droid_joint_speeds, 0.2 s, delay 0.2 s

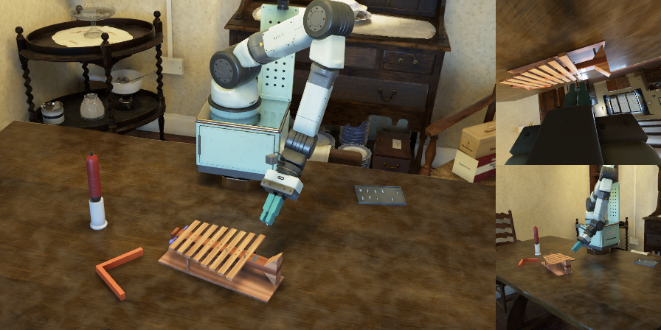R joints -64 50 -20 134 -120 37 15, 383 149 127, 71 -24 -66, 36 93 4, 6. Camera 1684 339 1072, -84 -16 -51, -21 98 4

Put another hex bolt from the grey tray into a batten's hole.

[0.23, 0.40, -0.10, -0.45, 0.42, 0.05, -0.12, 1.00]
